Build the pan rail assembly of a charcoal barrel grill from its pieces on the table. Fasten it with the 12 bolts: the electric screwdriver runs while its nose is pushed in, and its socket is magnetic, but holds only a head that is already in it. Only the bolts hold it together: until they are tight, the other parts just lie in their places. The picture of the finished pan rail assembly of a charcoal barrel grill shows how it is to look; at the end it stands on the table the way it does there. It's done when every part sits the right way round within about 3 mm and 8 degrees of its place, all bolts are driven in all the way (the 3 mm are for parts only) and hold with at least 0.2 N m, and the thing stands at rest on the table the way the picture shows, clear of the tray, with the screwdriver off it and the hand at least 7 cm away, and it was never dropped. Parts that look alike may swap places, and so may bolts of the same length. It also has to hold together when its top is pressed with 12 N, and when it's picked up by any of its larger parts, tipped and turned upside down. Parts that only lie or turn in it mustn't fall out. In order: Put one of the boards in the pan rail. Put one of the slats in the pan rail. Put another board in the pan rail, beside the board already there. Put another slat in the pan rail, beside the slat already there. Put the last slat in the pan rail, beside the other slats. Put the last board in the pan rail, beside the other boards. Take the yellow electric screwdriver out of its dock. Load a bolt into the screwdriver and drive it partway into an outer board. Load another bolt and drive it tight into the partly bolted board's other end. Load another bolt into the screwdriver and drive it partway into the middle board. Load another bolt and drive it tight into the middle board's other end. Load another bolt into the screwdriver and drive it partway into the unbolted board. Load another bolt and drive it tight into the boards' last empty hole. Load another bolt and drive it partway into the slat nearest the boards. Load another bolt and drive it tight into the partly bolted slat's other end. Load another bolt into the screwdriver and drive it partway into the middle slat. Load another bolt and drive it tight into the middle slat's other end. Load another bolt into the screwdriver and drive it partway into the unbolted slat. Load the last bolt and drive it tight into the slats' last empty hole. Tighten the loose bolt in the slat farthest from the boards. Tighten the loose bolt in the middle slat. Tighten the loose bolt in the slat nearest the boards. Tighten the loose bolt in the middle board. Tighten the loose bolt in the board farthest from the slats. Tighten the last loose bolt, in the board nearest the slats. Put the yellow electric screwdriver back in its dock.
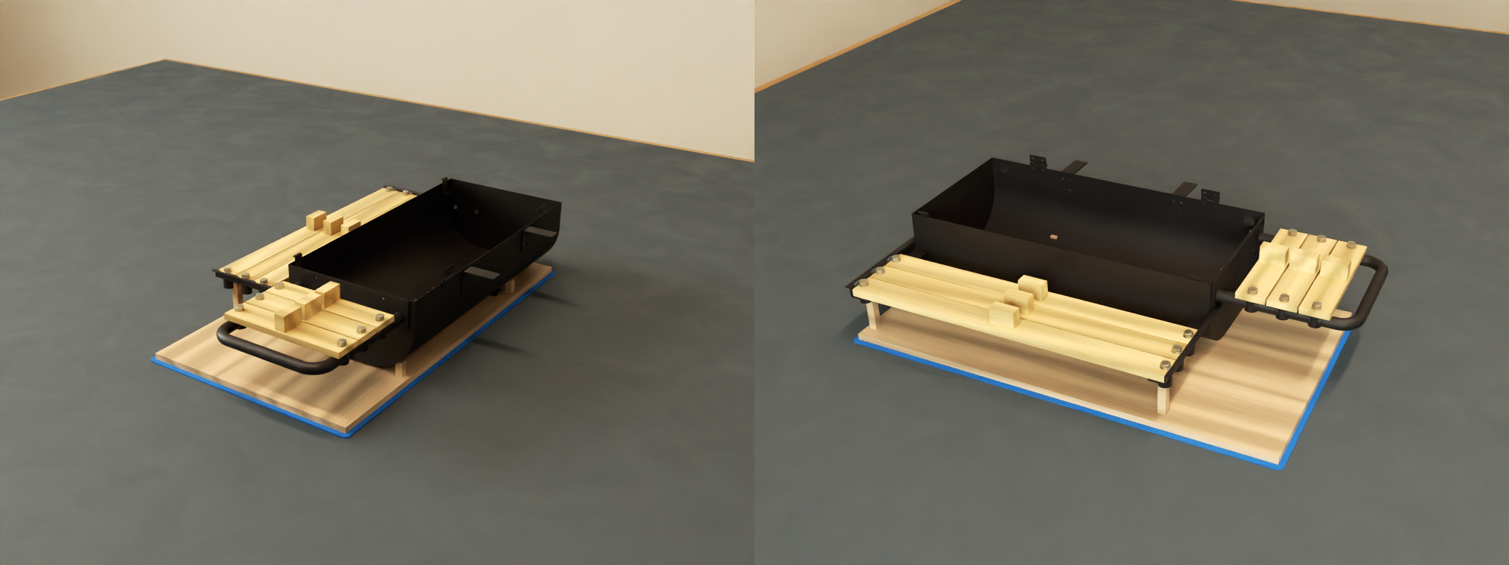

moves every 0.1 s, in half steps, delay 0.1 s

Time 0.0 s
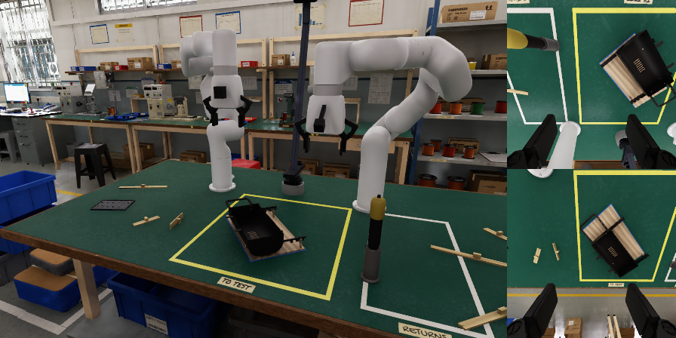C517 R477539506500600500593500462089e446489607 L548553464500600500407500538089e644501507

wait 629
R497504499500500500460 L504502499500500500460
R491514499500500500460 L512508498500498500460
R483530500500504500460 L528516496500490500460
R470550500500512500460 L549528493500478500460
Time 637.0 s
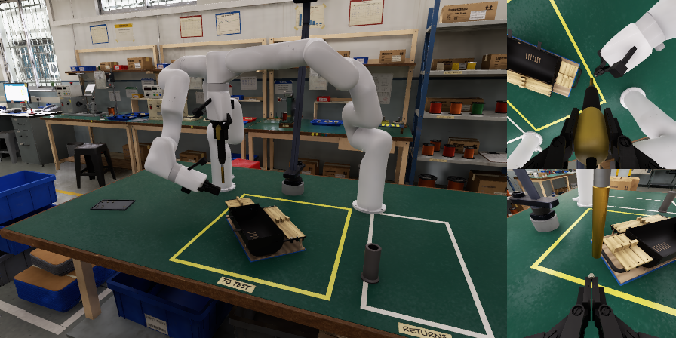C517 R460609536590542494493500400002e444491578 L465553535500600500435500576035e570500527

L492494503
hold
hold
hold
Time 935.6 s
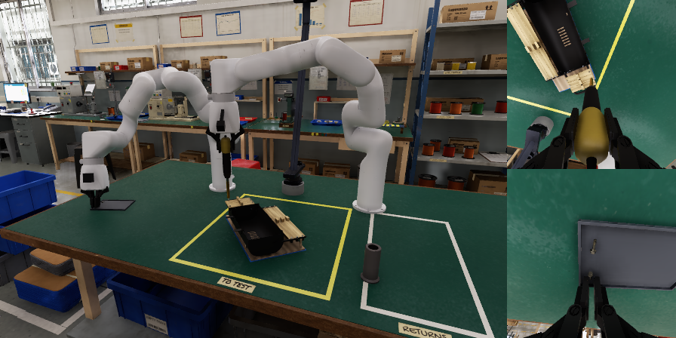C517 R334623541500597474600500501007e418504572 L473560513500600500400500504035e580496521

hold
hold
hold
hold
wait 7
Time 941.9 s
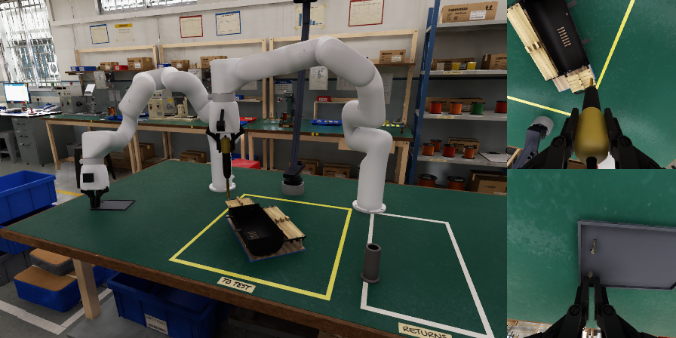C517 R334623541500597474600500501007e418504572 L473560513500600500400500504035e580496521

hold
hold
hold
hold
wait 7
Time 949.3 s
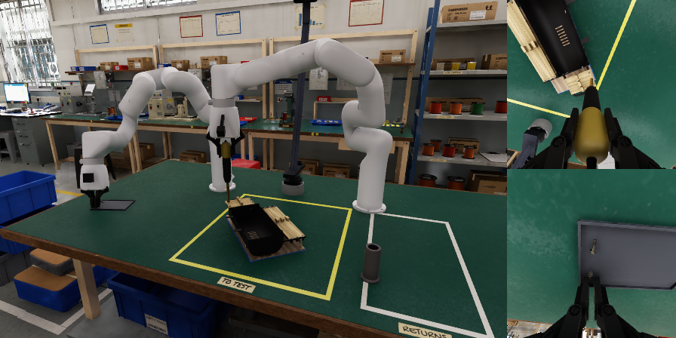C517 R334623541500597474600500501007e418504572 L473565513500600500400500504035e580496521

L500498500
hold
hold
hold
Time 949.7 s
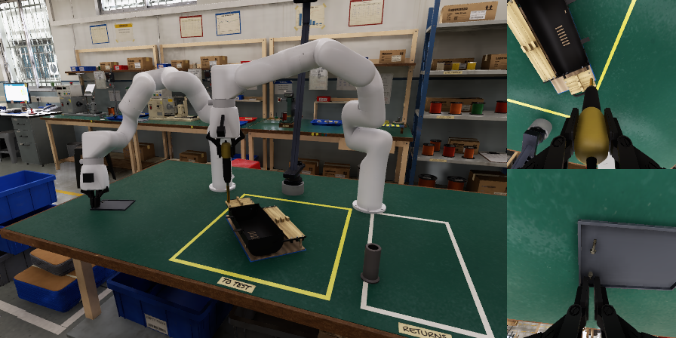C517 R334623541500597474600500501007e418504572 L473565513500600500400500504035e580496521

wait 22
R498504501 L500500500
R497506499
L500502500
R500504500 L500502500
R500504500 L500502500
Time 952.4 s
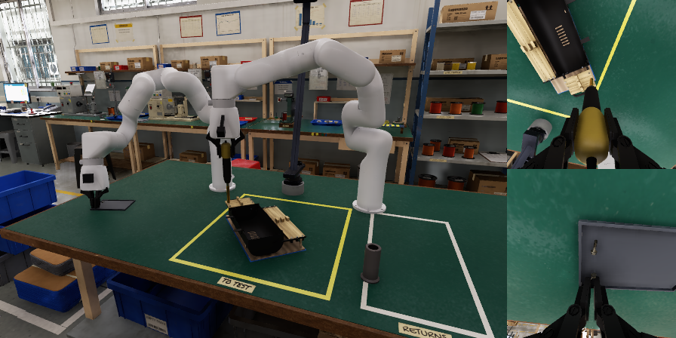C517 R334624541500597474600500500006e418505572 L473565513500600499400500504035e580496521

L500502500
hold
R500504500500500500495
hold
R500502500
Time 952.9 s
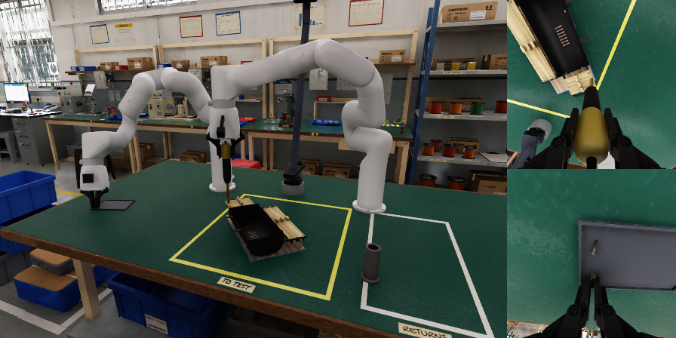C517 R334624541500597474600500500004e418505572 L473565513500600499400500504035e580496521

hold
hold
hold
L500500500
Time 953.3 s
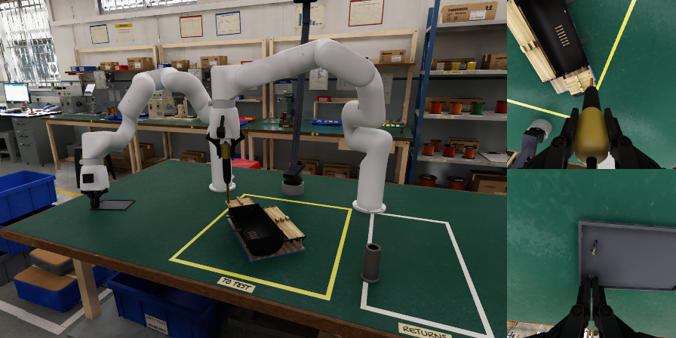C517 R334624541500597474600500500002e418505572 L473565513500600499400500504035e580496521

R500504500
hold
hold
R500502500
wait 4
Re504504488 Le501502491
hold
hold
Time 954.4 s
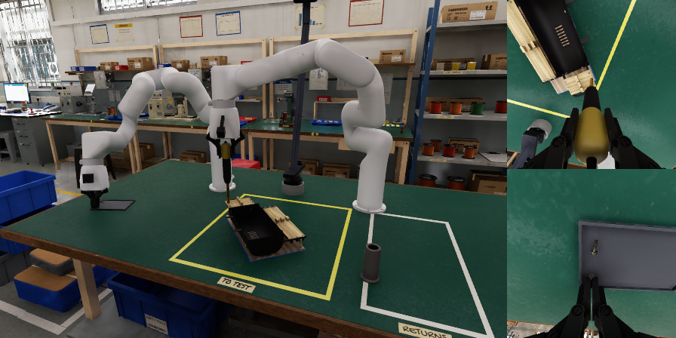C517 R334624541500597474600500500002e418505571 L473565513500600499400500504035e580496519

hold
L500498500
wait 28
R501496502 L500502500
R501486502 L500504500
R513474502500496500500 L500508500
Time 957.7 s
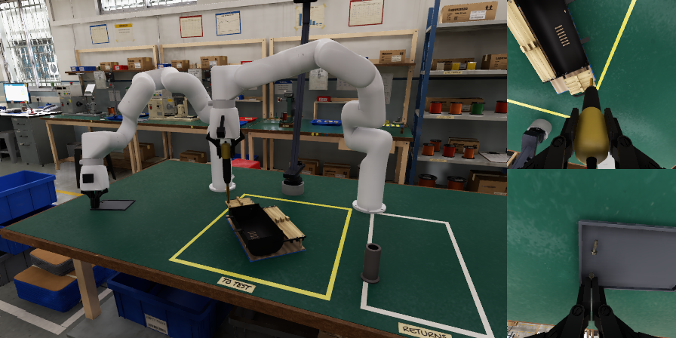C517 R334623541500597474600500500002e419505571 L473565513500600500400500504035e580496519

R531468497500490500500 L502512499
R552478496504470501500 L502512499
R564486496509448501500 L502510499
R565494498511430502500 L502510499
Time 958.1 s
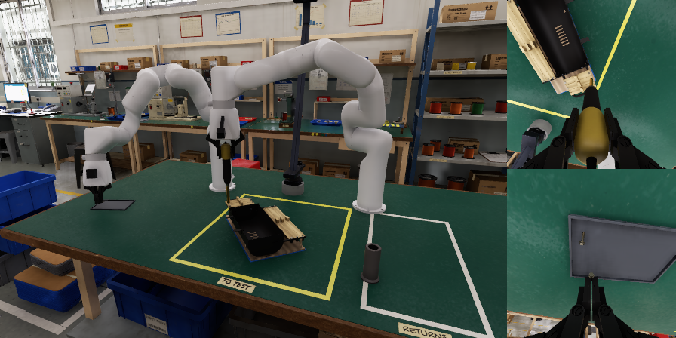C517 R343618541504597477598500520002e425500574 L473566513500600500400500504035e580496519

R555498499511424502500
R547498500512422504500
R542498500511422507500
R540498499510422509500
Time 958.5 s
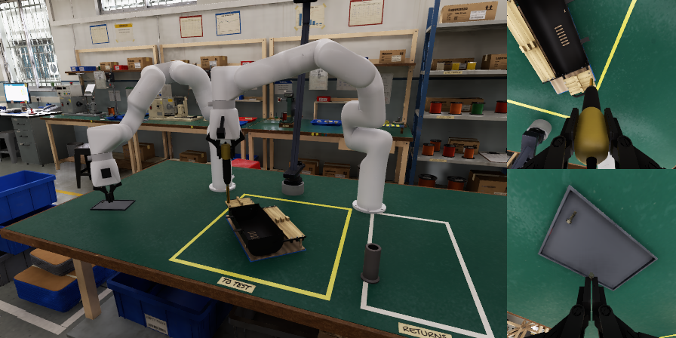C517 R353617541510599489573500568002e429497575 L473566513500600500400500504035e580496519

R542500498510422511500 L502510499
R539498497507424514500 L502512499
R535498498505424515500
R537498497504424516500 L500512500
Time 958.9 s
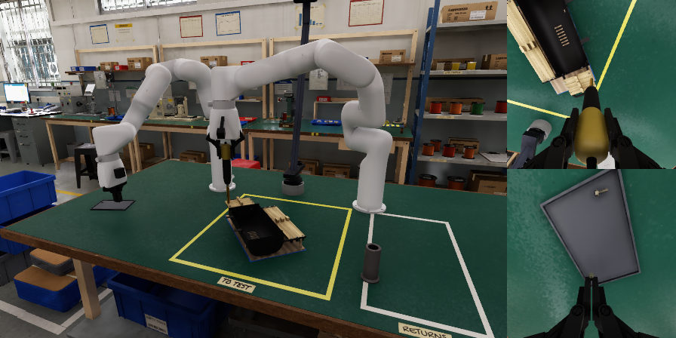C517 R361617541504600499526500597002e435494578 L473566513500600500400500504035e580496519

R539496497502424516500
R540496499500424517500
R540498499498424518500
R539496497495426515500 L502510499
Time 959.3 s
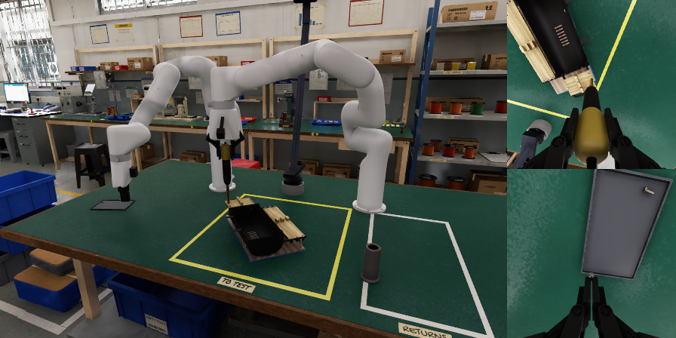C517 R369616540492600498472500596002e442490584 L473566513500600499400500504035e579497519

R544498497492424513500
R542496498490424514500
R542498498490424512500 L502510499
R539496497487424511500
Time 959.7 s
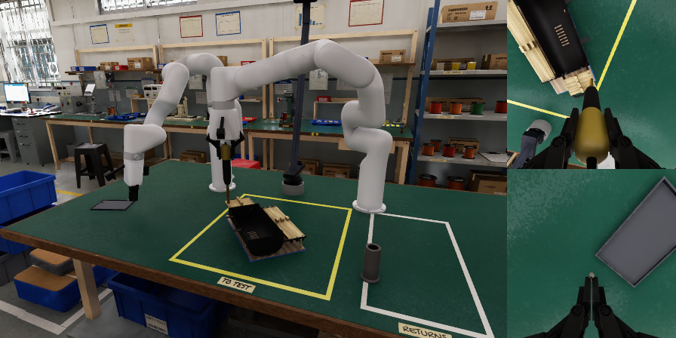C517 R378616540487598485426500567002e448488590 L473567513500600499400500504035e579496519

R540498499488426508500
R541498496486426507500
R543498495485424505500 L502510499
R543498495484424504500
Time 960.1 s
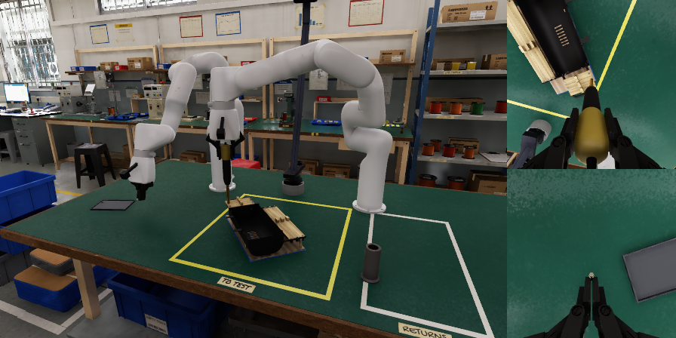C517 R385615539492596472404500528002e452488595 L473567513500600500400500504035e579496519

R543496495485422501500
R543496495484420497500 L502510499
R545496495483420495500
R545496496485420493500 L502512499
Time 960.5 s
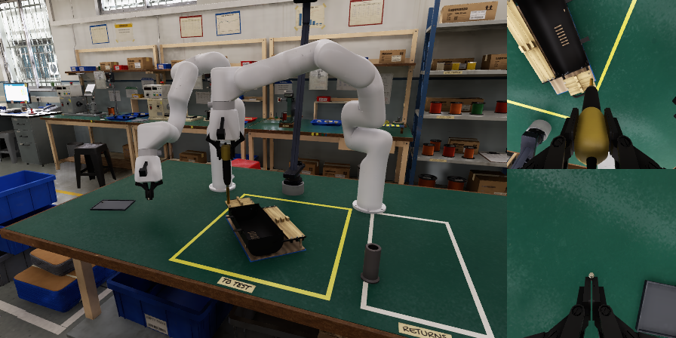C517 R395615538513591461406500467002e453488597 L473567513500600500400500504035e579496519

R544498499486422490500
R542496500487420488500
R543496502489420487500
R544496503490424484500
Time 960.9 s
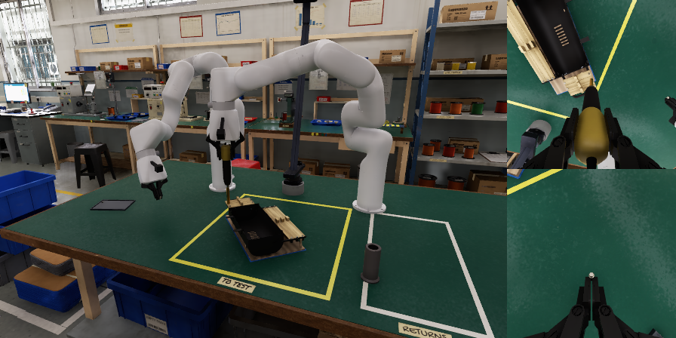C517 R404614537539586467437499422002e449488593 L473567513500600500400500504035e579496519

R548498504493424481500
R560496502494428477500 L502512499
R573494502494434472500
R590492502494452466500
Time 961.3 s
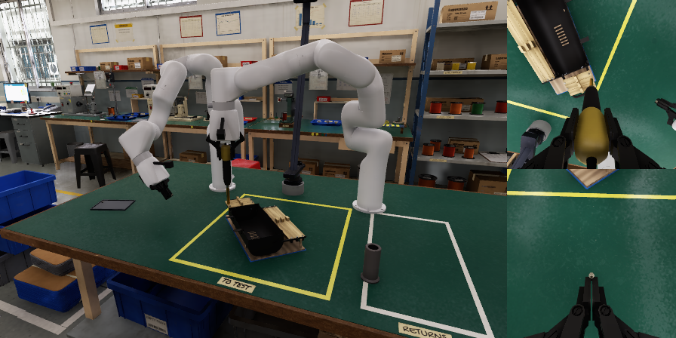C517 R416613538563577488481500402002e443490583 L473567513500600500400500504035e579496519

R603492497496474459500
R609492497497492456500
R615492495497498456500
R607490496497500463500
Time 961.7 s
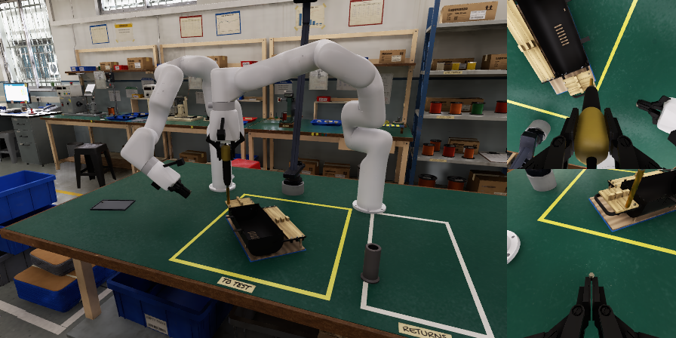C517 R438611537583556494493500400002e441492577 L473567513500600500400500504035e579496519

R599492497498500471500
R584494498500500481500 L502504499
R570496498500500489500 L502496499
R546498498 L502484499
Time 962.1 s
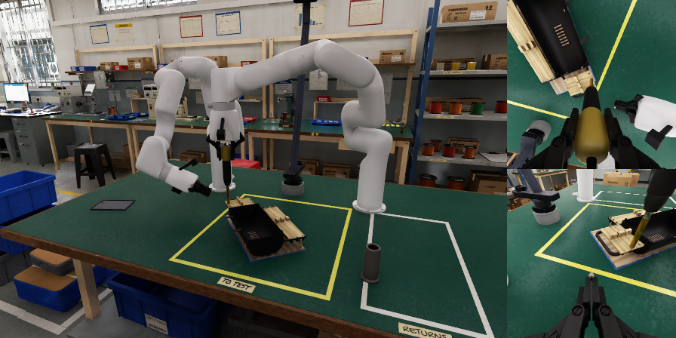C517 R454609536590543494494500400002e442492576 L473567513500600500400500504035e580496519

R532498501 L501472497
R515498501 L501466496
L499474492
L502492493
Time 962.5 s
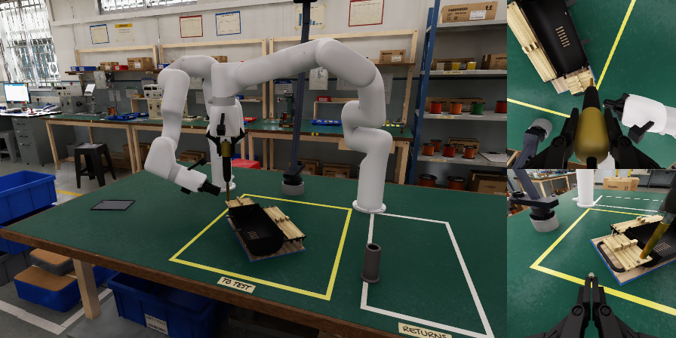C517 R460609536590542494493500400002e444491578 L473562512500600499400500504035e580496520

hold
hold
hold
hold
hold
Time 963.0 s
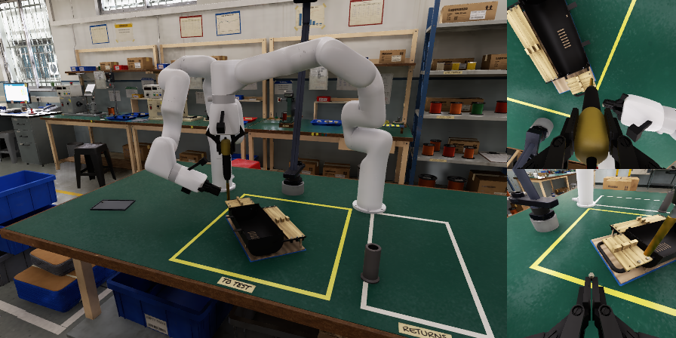C517 R460609536590542494493500400002e444491578 L473562511500600500400500504035e580496519

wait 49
L499496503
L495494510500502500500
L488488526500512500500
L481482547500534500500
L475474566500554500500
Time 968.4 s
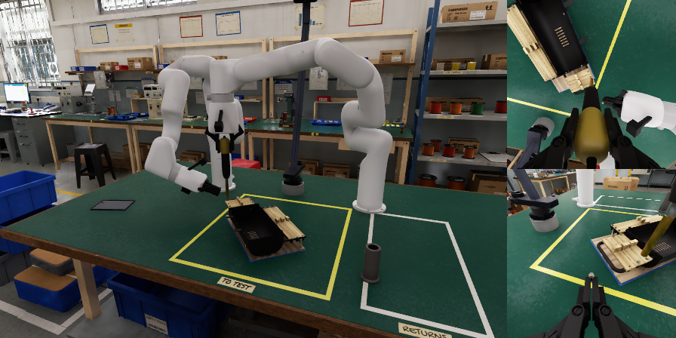C517 R460609536590542494493500400002e444491578 L471560516500600500401500515035e578497520

L472472576500566500500
L471472574500568500500
L472474565501558502500
L476478553501542502500
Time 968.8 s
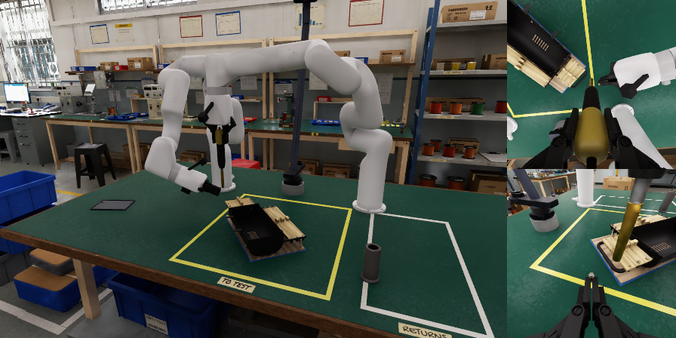C517 R460609536590542494493500400002e444491578 L465554532499600500420499559035e571501521

L486486533500522500500
L492492518500510500500
L496494508
hold
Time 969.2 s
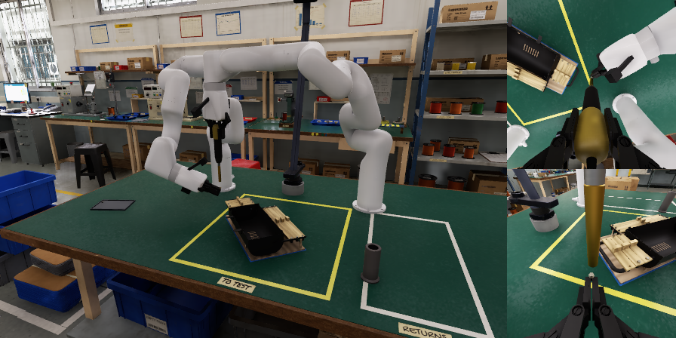C517 R460609536590542494493500400002e444491578 L463553536499600500424499565035e568502522

hold
hold
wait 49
L500504500
L502510499
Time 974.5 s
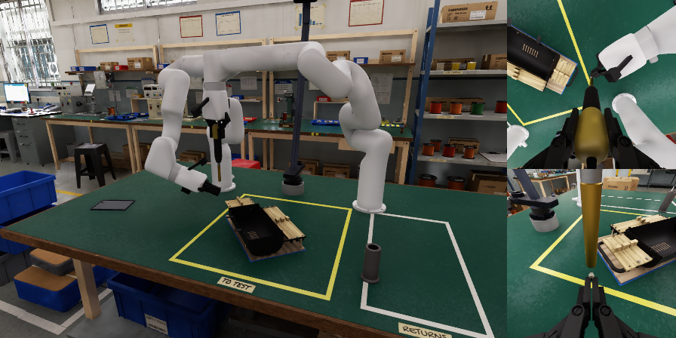C517 R460609536590542494493500400002e444491578 L463553536499600500424499565035e569502522

L502518499
L502518499
L502518499
L502514499
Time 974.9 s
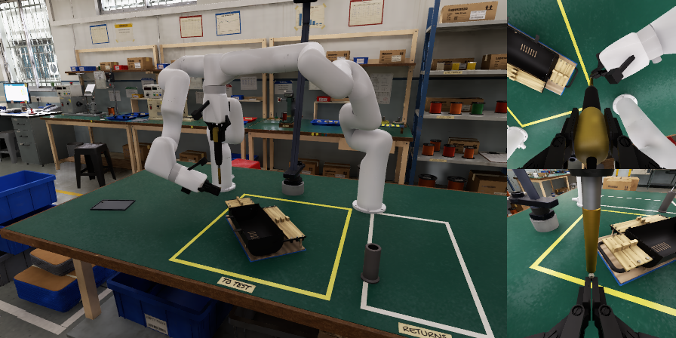C517 R460609536590542494493500400002e444491578 L464557536499600500424499565035e569502521

R500498500
hold
L500498500
hold
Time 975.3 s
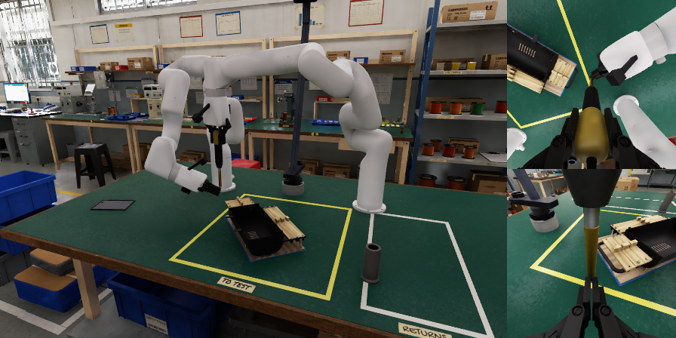C517 R460609536590542494493500400002e444491578 L464558536499600500424499565035e570502521

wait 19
L500500500
L500504500
hold
L500504500
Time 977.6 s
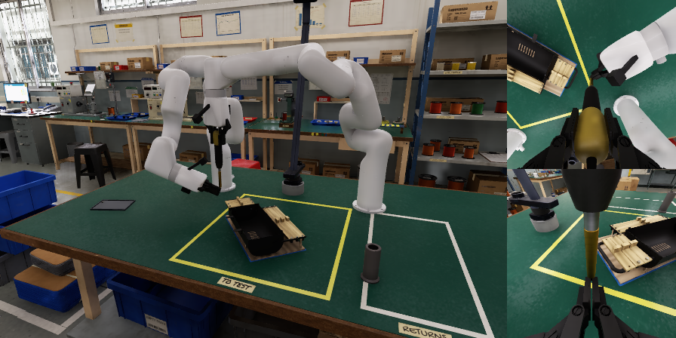C517 R460609536590542494493500400002e444491578 L464559536499600500424499565035e570502521

R500500500 L500502500500494500500
L500502500500488500500
L500502500500484500500
L500502500500484500500
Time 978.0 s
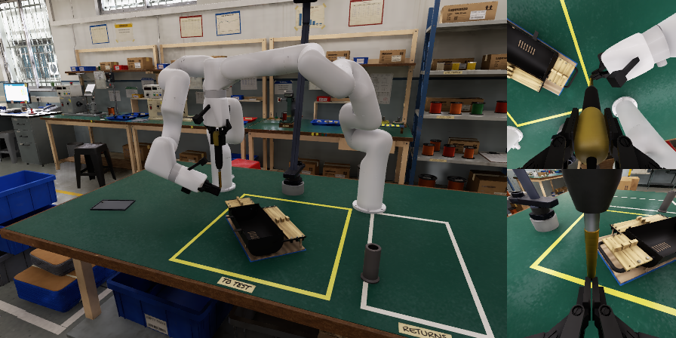C517 R460609536590542494493500400002e444491578 L464559536499600500420499560035e570502521

L500500500500484500500
L500498500500484500500
L500498500500484500500
L500498500500486500500
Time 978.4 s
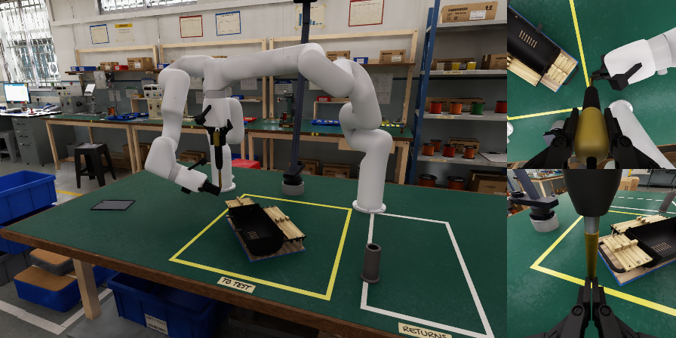C517 R460609536590542494493500400002e444491578 L464559536499600500413499549035e570502521

L500498500500496500500
L500498500500506500500
hold
L500500500500504500500
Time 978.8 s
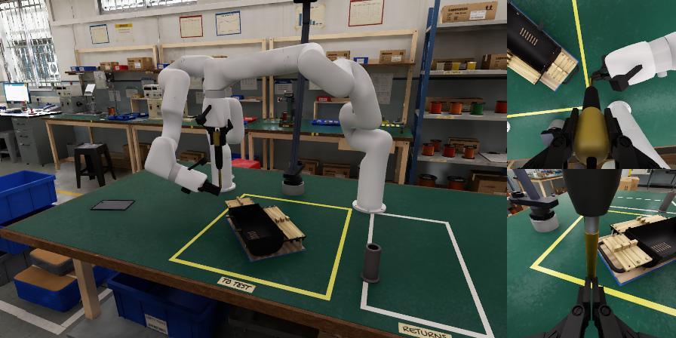C517 R460609536590542494493500400002e444491578 L464559536499600500414499550035e570502522

hold
hold
hold
hold
hold
L500498500
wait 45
R500500500500500500514
R500500500500500500506
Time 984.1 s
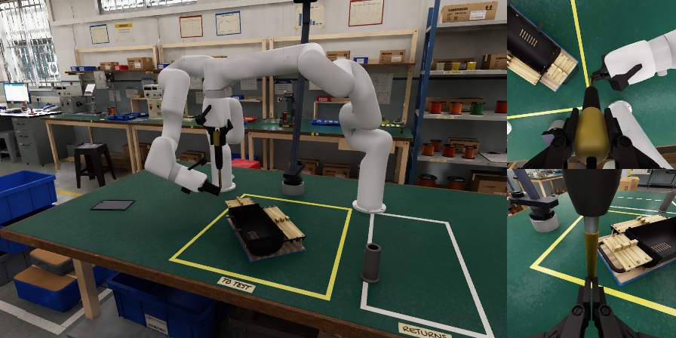C517 R460609536590542494493500400008e444491578 L464559536499600500414499551035e570502522

hold
hold
R494500500 L500492500
R484496502 L502484499
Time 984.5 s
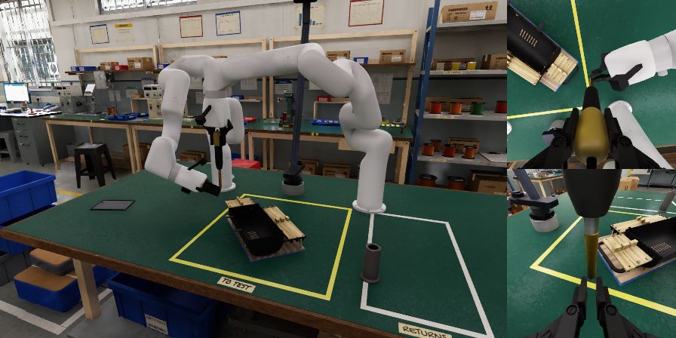C517 R459609536590542494493500400012e444491578 L464559536499600500414500551035e570502521

R465494502 L511476496500496500500
R444492503 L530476489500490500500
R419492506500500500497 L555484476500476500500
R402494512500502500505 L578498468500458500500
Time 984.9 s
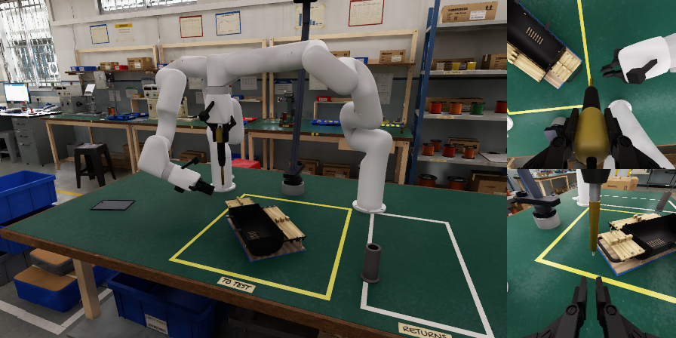C517 R449608537590543494493500400012e441493576 L470555534499600500410499544035e576498522

R389498516502510506500 L590506466500446500500
R389502516504520516500 L588504466500446500500
R388504514506532528500 L577502470499456498500
R402508516508542535500 L560504477499472498500
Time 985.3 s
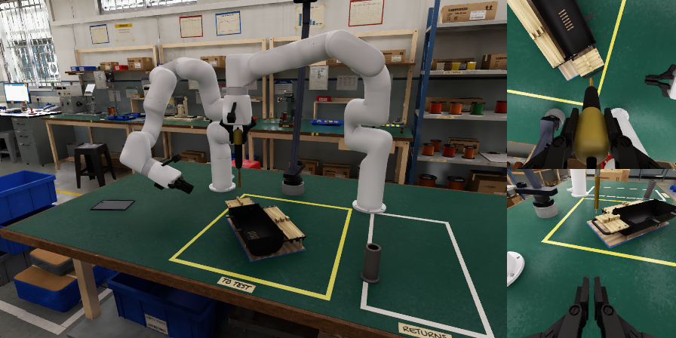C517 R424608540582554481476501403007e436493578 L488557526499600500400499507035e594490531

R405510519512550540500 L541510485499486498500
R409510518517552541500 L521510493
R408510516520550538500 L508510497
R406508517524552536500
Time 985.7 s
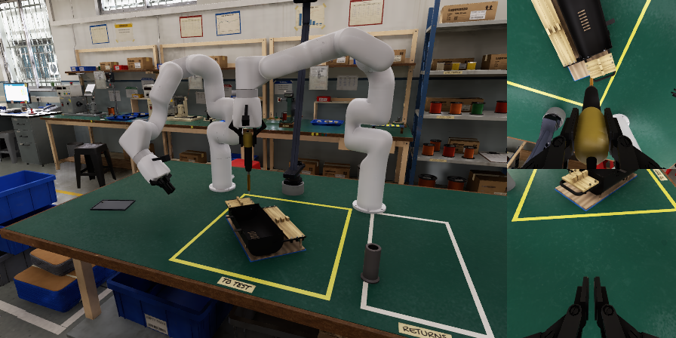C517 R407610544558574465447501415007e444489589 L492559525500600499400500504035e599488534

R406508517527552535500
R405506515529552534500
R409508513532550531500
R407508512535550528500
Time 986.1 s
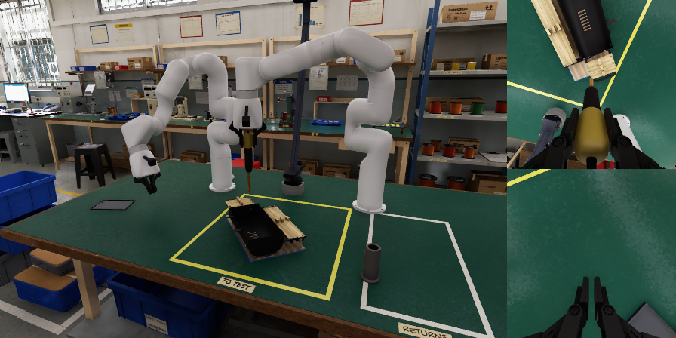C517 R385612548523592469418501443007e448488594 L492559525500600499400500504035e599488534

R405508513538550524500
R408506516539550520500
R409506518540552517500
R407508518541552513500
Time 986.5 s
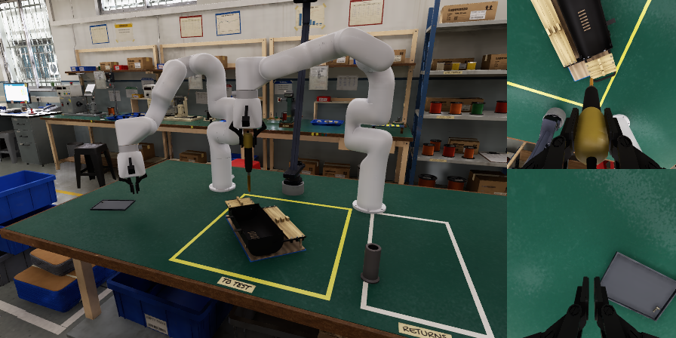C517 R368612551505599487404501471007e444489589 L492559525500600499400500504035e599488534

R406508521543550508500
R409506524544550505500e450534418
R409504524539544503500
R410508522532536499500
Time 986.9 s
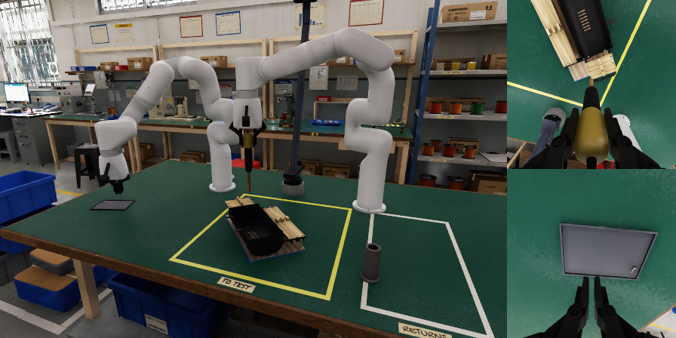C517 R347614557502598518400501509007e433496574 L492559525500600499400500504035e599488534

R417510517521524499500
R438510510512512498500
R457510509
R478512504
